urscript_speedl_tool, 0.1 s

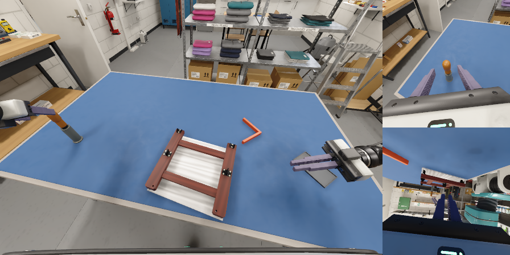R 371 454 219, -95 32 0, 0 0 -100, 10. L -591 365 389, -25 69 68, 94 0 35, 72. Base. Camera 598, 0 75 66, 100 0 0

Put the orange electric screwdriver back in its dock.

halt
